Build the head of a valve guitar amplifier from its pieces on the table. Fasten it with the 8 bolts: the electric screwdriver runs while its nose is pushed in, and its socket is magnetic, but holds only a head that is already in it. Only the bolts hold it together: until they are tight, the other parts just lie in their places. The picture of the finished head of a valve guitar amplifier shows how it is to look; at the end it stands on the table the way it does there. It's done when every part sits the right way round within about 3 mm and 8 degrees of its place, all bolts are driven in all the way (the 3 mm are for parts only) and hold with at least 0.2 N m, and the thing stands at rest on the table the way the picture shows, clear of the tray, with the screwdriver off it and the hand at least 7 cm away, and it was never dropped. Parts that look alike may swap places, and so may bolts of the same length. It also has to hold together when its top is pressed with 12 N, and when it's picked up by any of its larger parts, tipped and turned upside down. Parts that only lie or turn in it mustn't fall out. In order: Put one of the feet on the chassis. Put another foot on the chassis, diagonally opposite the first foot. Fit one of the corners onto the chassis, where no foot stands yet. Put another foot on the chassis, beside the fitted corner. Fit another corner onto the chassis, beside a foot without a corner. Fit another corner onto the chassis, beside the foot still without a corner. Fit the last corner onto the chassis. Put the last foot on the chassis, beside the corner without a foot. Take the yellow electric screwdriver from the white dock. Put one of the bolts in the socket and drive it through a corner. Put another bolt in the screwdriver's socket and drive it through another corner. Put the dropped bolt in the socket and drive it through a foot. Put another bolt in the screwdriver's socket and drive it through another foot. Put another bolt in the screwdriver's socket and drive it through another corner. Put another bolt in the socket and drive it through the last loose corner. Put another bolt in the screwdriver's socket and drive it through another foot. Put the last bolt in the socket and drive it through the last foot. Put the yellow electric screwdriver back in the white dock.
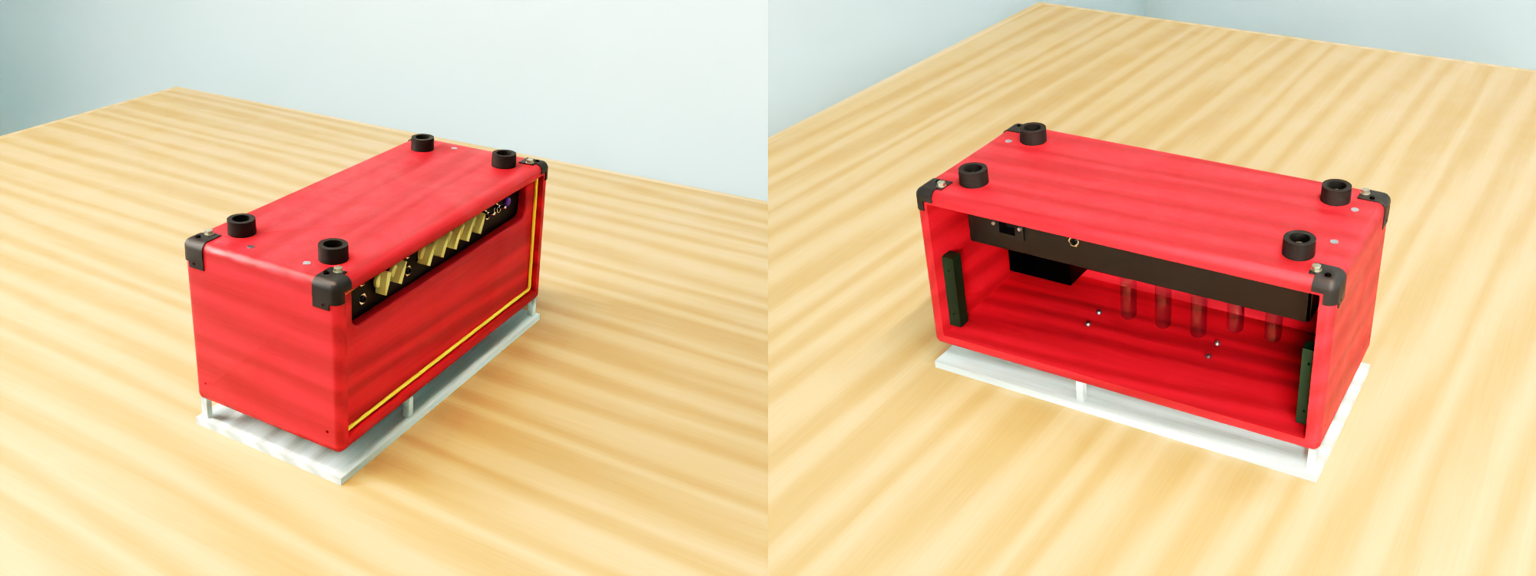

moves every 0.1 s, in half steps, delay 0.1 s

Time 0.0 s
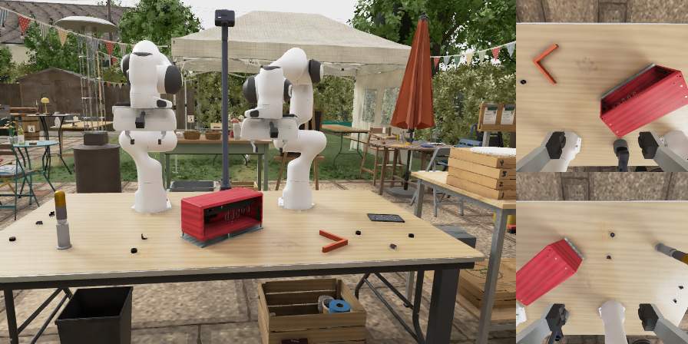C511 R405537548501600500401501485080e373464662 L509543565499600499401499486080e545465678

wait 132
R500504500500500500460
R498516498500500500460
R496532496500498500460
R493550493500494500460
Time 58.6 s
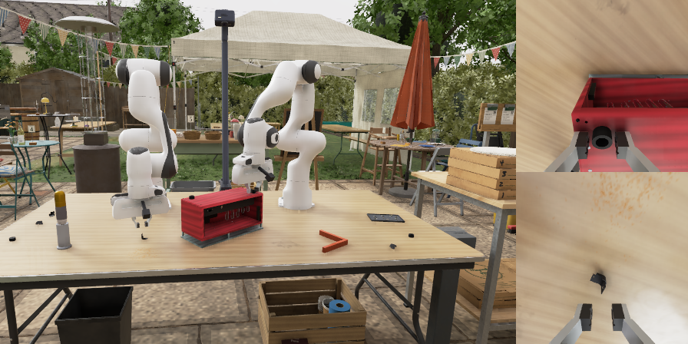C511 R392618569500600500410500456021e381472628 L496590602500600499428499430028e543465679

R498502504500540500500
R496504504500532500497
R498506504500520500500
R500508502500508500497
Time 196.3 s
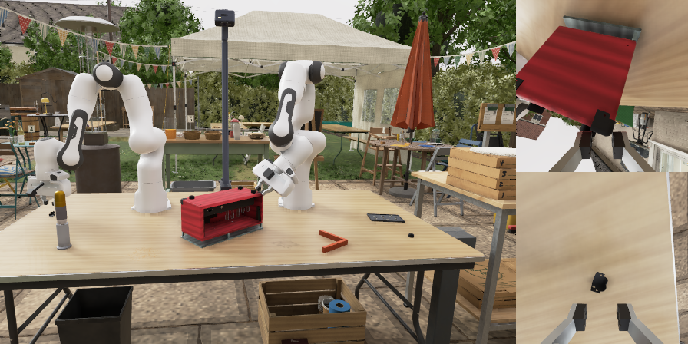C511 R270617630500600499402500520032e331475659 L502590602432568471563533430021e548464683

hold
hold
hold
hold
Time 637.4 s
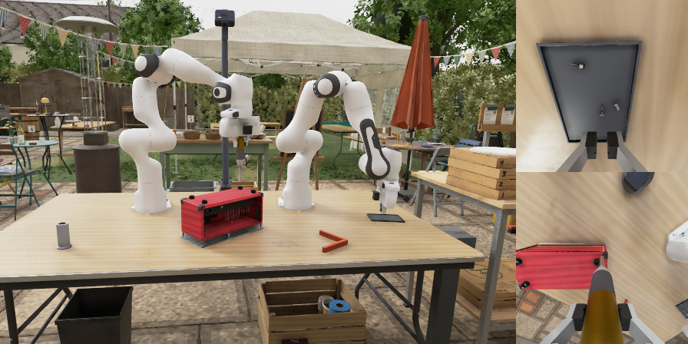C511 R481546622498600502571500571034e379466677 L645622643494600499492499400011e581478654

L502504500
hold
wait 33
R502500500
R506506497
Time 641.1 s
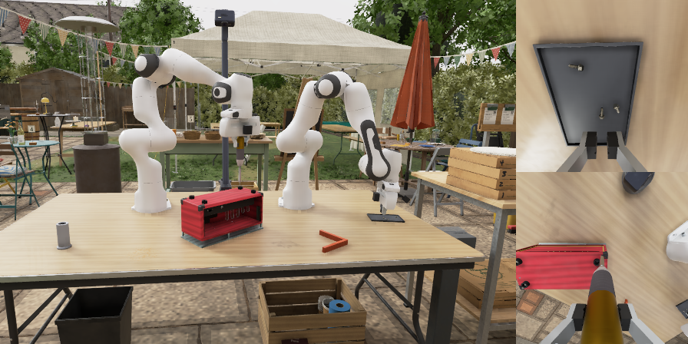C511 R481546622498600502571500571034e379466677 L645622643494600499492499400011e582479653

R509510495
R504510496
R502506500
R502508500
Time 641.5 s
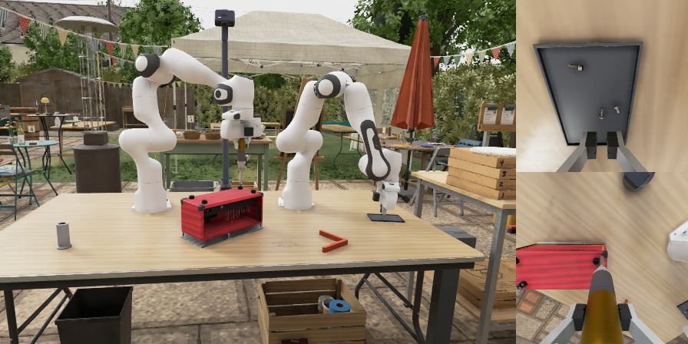C511 R482548622498600502571500571034e380466675 L645622643494600499492499400011e582479653

R502508500
R500506500
hold
hold
hold
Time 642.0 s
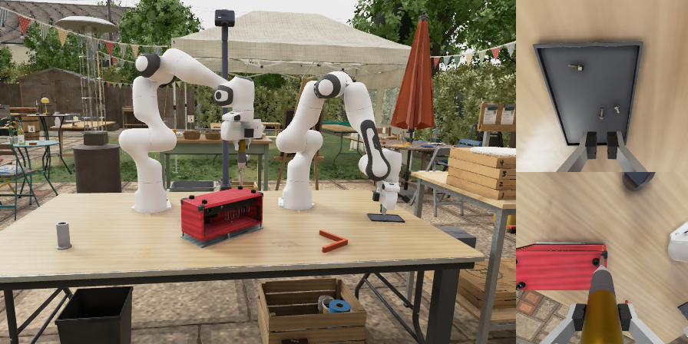C511 R482549622498600502571500571034e381466675 L645622643494600499492499400011e582479653

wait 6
R498502500
R498498502
R496498502
hold
R496502500
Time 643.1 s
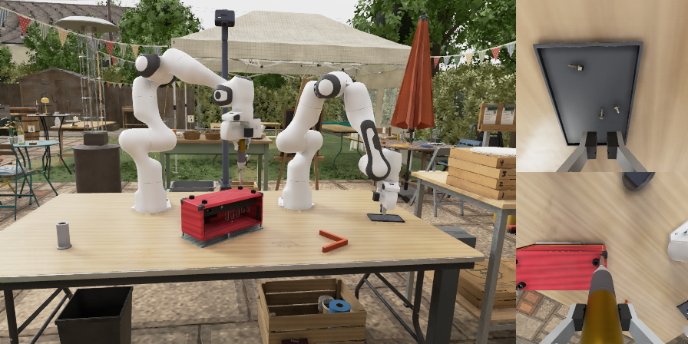C511 R482549622498600502571500571034e380466675 L645622643494600499492499400011e582479653

R498506500
hold
R500500500
hold
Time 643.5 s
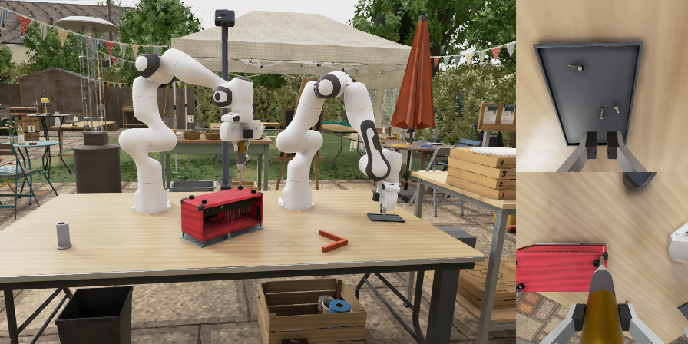C511 R481550622498600502571500571034e380466675 L645622643494600499492499400011e582479653

hold
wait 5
R500498498
hold
R500500498
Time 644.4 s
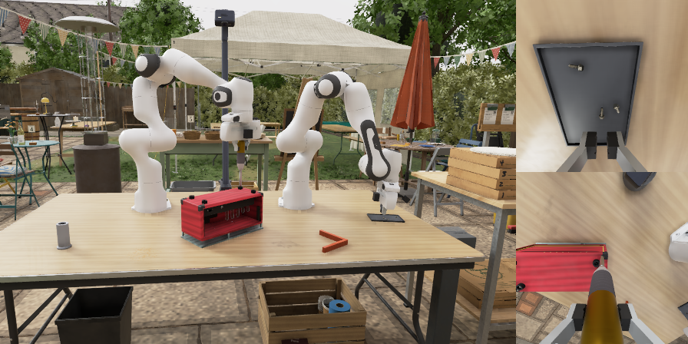C511 R481550622498600502571500571034e380466675 L645622643494600499492499400011e582479653

hold
hold
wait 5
R500504500
R500510500
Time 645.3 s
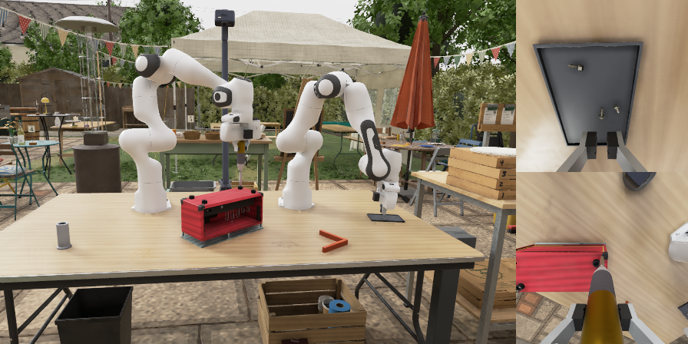C511 R481551621498600502571500571034e381466675 L645622643494600499492499400011e582479653

R500514500
R500514500498500500500
hold
hold
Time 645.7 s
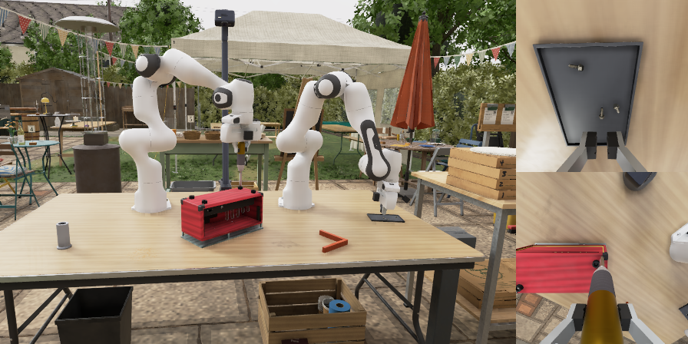C511 R482552622498600502571500571034e381466674 L645622643494600499492499400011e582479653

hold
hold
hold
R500510498
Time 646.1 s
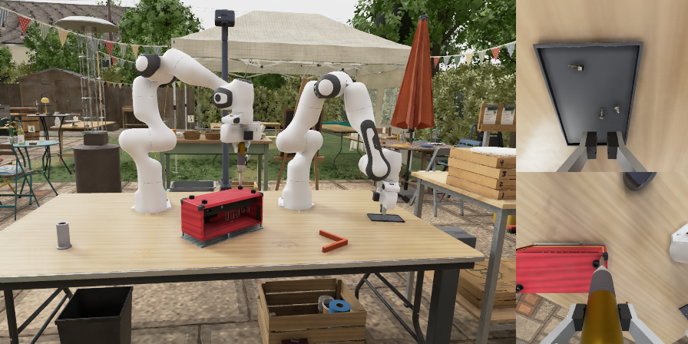C511 R482552622498600503571500571034e381466674 L645622643494600499492499400011e582479653

hold
R498512500
hold
hold
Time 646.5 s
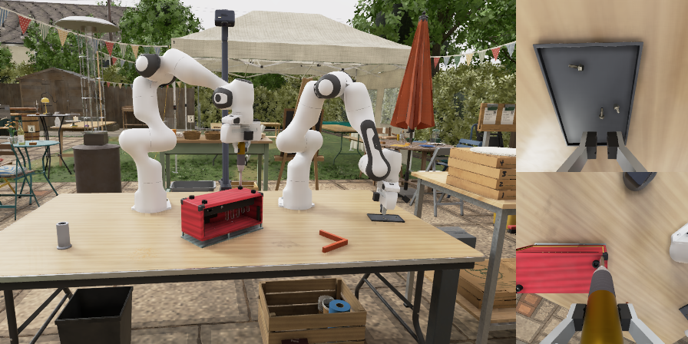C511 R482552622498600503571500571034e381466674 L645622643494600499492499400011e582479653

hold
hold
Re492496475
hold
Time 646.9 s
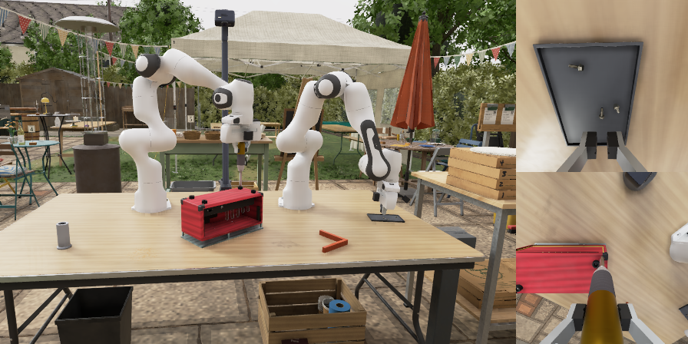C511 R482552622498600502571500571034e381466674 L645622643494600499492499400011e582479653

R500512498
hold
hold
hold
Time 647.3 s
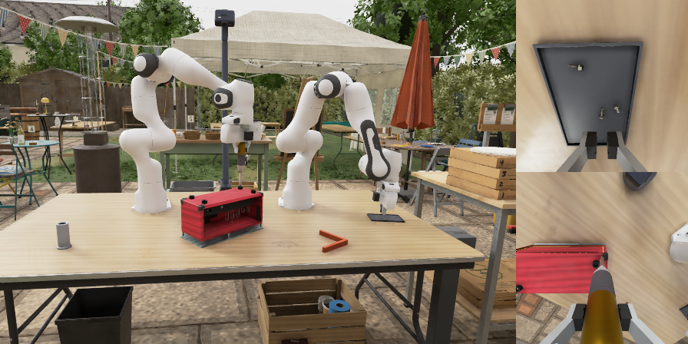C511 R482552622498600503571500571034e380465671 L645622643494600499492499400011e582479653

hold
hold
R498512500
hold
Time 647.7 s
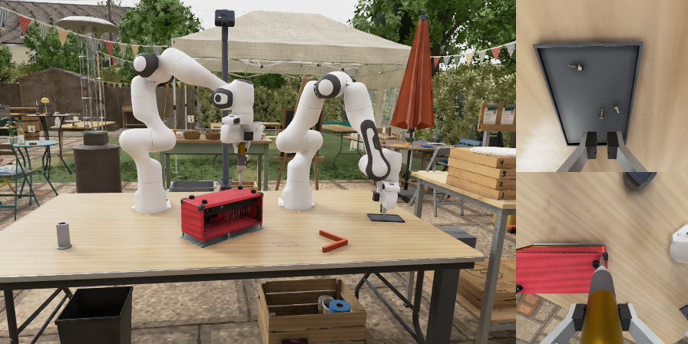C511 R482552622498600503571500571034e380465671 L645622643494600499492499400011e582479653

hold
hold
hold
hold
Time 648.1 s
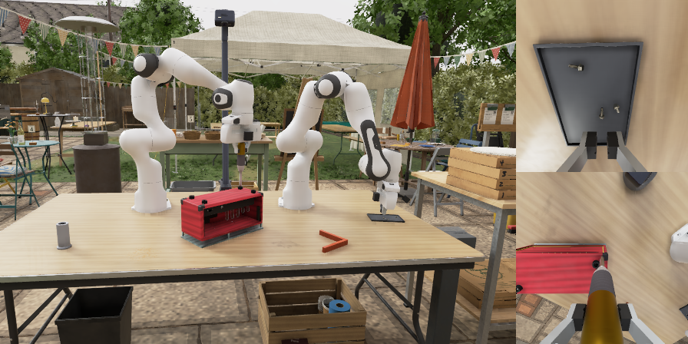C511 R482553622498600503571500571034e380465671 L645622643494600499492499400011e582479653

R498512500
hold
hold
R500512498
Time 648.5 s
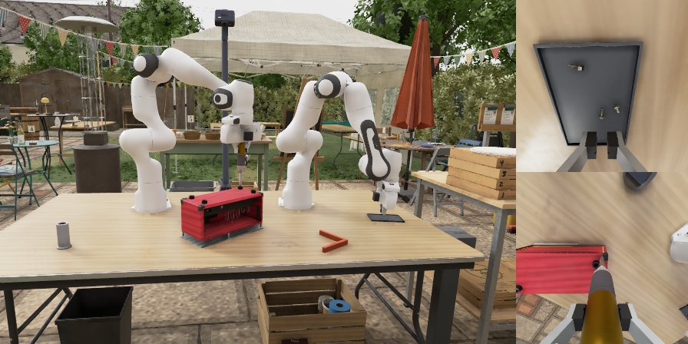C511 R482553622498600503571500571034e380465671 L645622643494600499492499400011e582479653

hold
L500506500500502500500
R498512500 L502516500500506500500
L502522500500506500500
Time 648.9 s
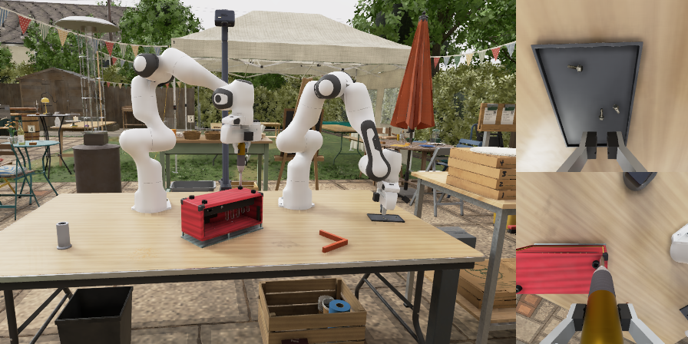C511 R482553621497600503571500571034e380465670 L645623643494600499491499400011e582479653

L500520498500504500500
L500518500
L500512498
L500508500
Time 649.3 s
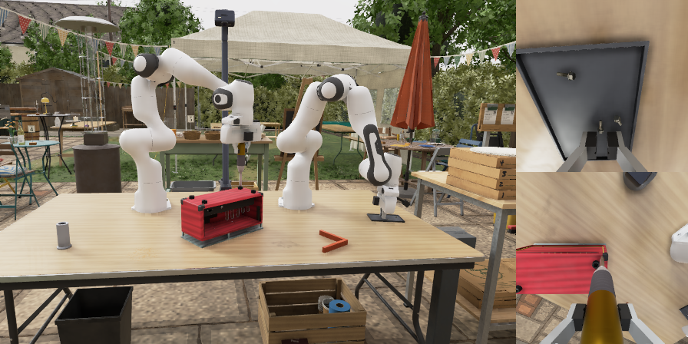C511 R482553622498600503571500571034e380465671 L645627642494600500488499401011e585482651

L500504500
hold
hold
hold
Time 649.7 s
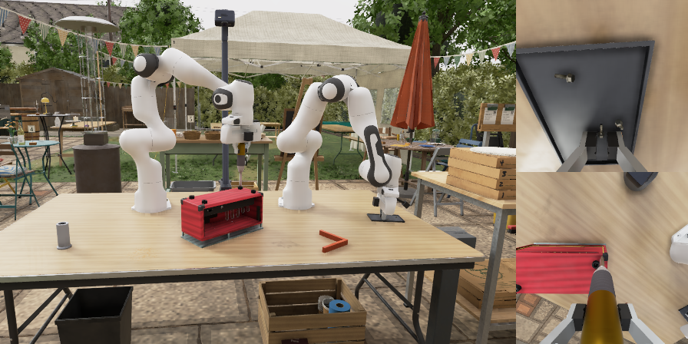C511 R482553622498600503570500571034e380465671 L645628643494600500488499401011e586483650

hold
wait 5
L500502500500500500497
hold
L500500500500500500509
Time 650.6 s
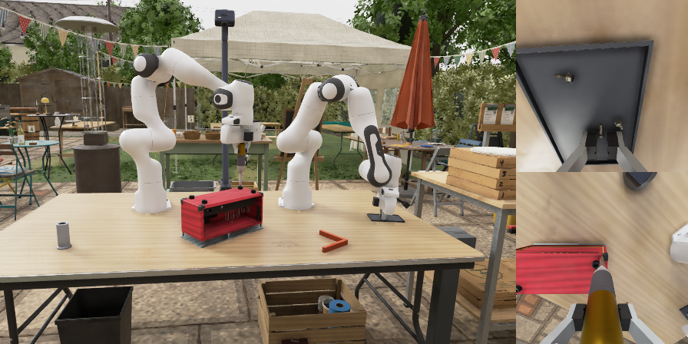C511 R482553622498600503571500571034e380465671 L645628642494600500488499401011e586483650

L500500500500500500497
hold
L502500502500500500497
L504498502
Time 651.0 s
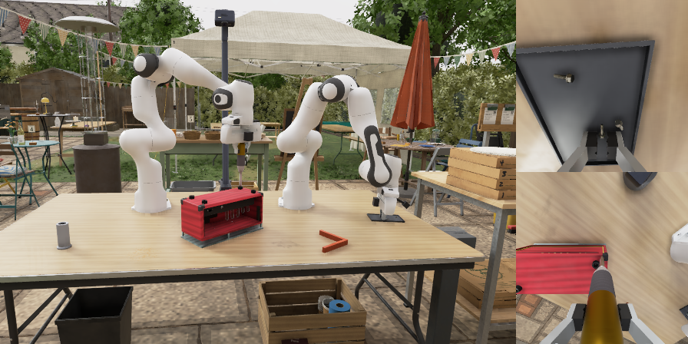C511 R482553622498600503571500571034e380465671 L645628643494600500488499401007e586483650

L505498507
L505500507
L505500507
L504500504500500500505
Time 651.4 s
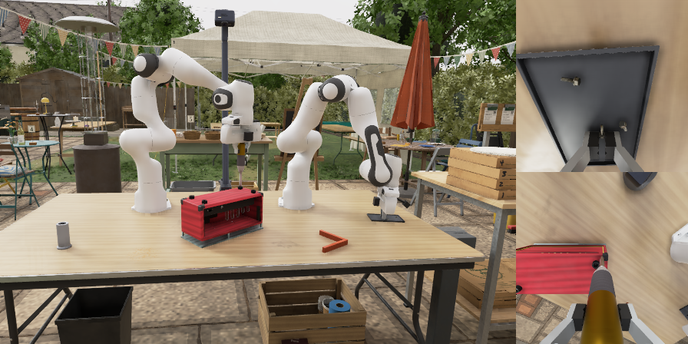C511 R482553622498600503571500571034e380465671 L646628644494600500488499401006e587483651

hold
L500498502
L500490500
L502480500
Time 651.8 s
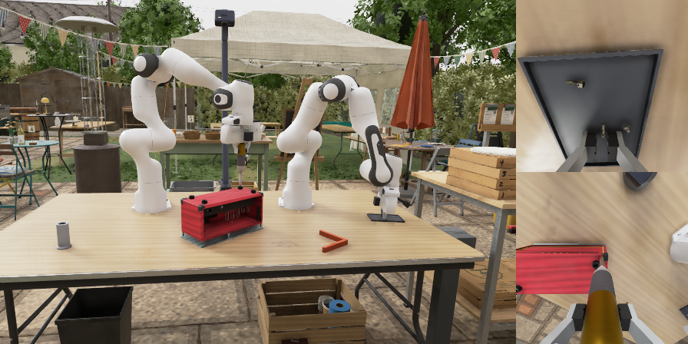C511 R482553622498600503571500571034e380465671 L646628644494600500488499401011e587483651

L512470497
L520468498
L520478498
L516492500
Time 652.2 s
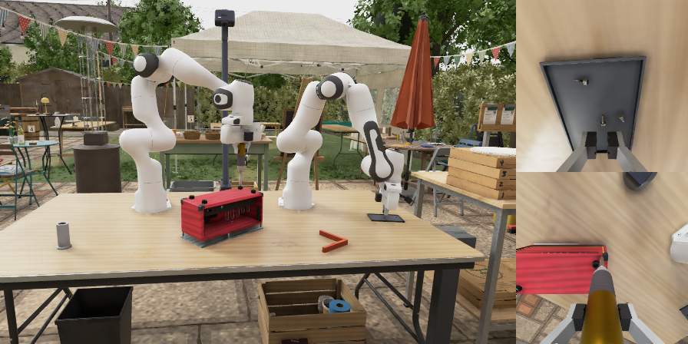C511 R482553622498600503571500571034e380465671 L649622644495600499488499401011e584480653

L508504499
L502508500500500500497
L498508500500500500509
hold
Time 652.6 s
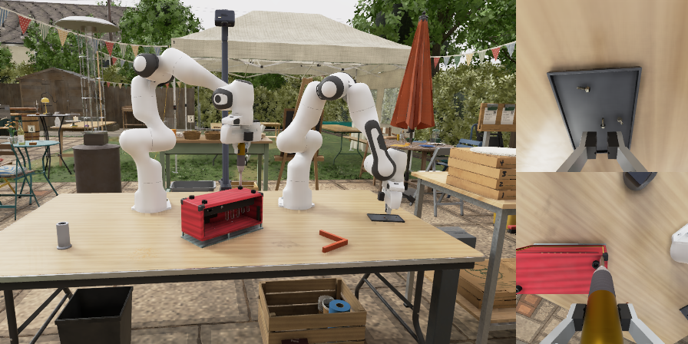C511 R482553622498600503571500571034e380465671 L651622644494600500488499401009e585481653

L500500500
hold
hold
hold
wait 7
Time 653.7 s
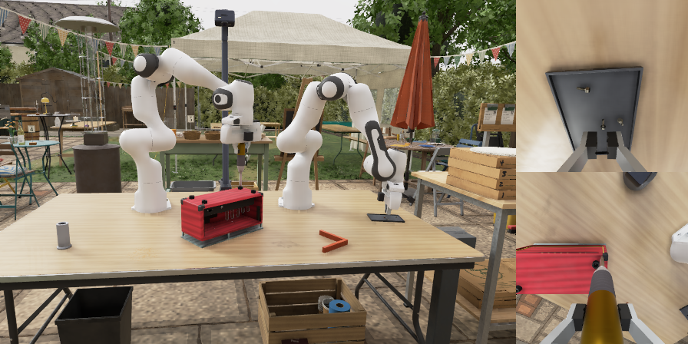C511 R482553622498600503571500571034e380465671 L651623644494600500488499401010e585481653

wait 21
L500506500
L500516498500496500500
L500522498
L500520498
L500516500
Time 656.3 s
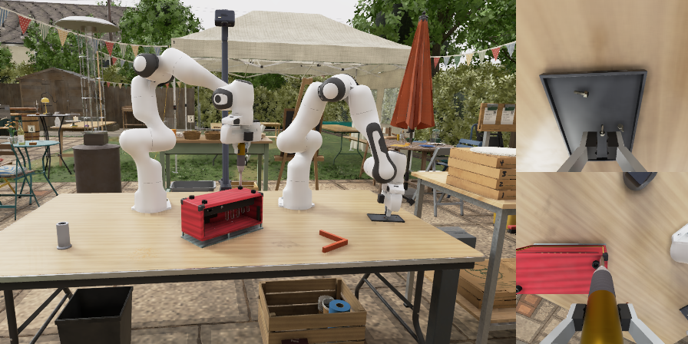C511 R482553622498600503571500571034e380465671 L651625644494600499490499401010e586482651

L500512500
L500508500
L500504500
L500502500
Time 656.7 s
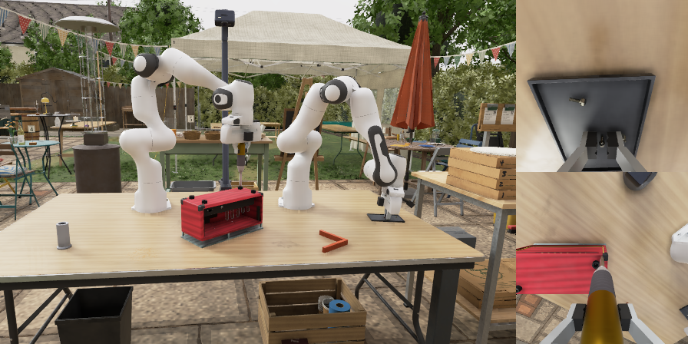C511 R482553622498600503571500571034e380465671 L651628643494600500490499401010e588484650

hold
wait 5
L500502498
L500502498500500500497
L500502500500500500508
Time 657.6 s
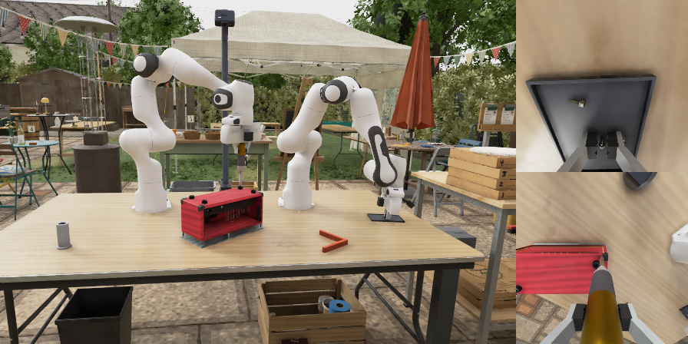C511 R482553622498600503571500571034e380465671 L651629643494600499490499401011e588485650

L500502500500500500497
hold
L500502500500500500497
hold
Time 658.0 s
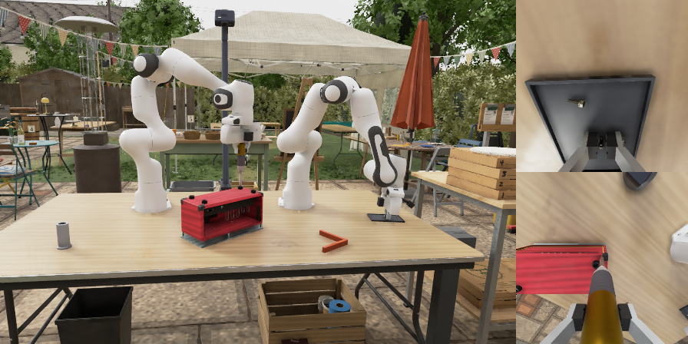C511 R482553622498600503571500571034e380465671 L651629643494600499490499400008e588485650

L500502500500500500497
hold
hold
L500502500500500500508
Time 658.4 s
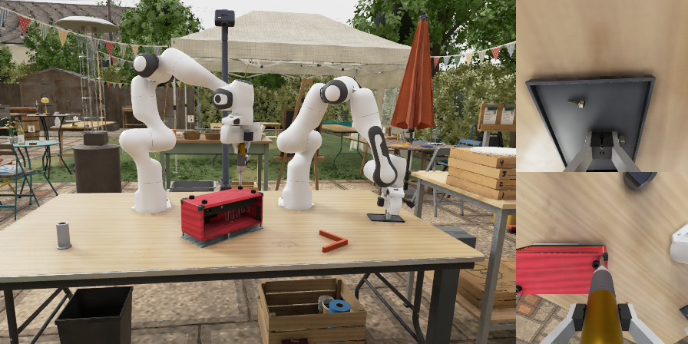C511 R482553622498600503571500571034e380465671 L651629643495600499490499400002e589485650

hold
hold
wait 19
L500500500
R500500500 L500490500
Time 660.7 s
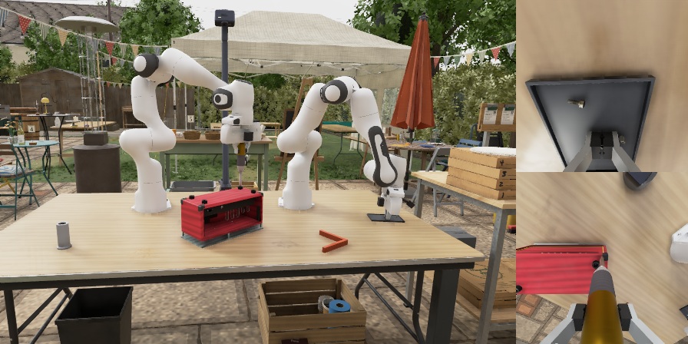C511 R482553622498600503571500571034e380465671 L651629643495600499490499400002e589485650

R502486500 L498474498
R510468497498502500500 L489456493500500502500
R525454490498504500500 L473444487499498506500
R546448478500510500500 L448440477495496512500
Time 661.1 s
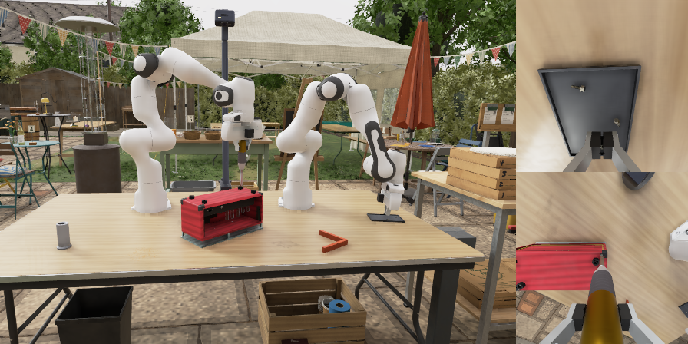C511 R483548621498600502571501570034e380465671 L649622642494600499490498400002e585481652

R565454468500516500500 L422446470492492519500
R576462461500522498500 L409458465489488527500
R580466463500524498500 L405466463487484535500
R582468464500524498500 L403468463484484543500
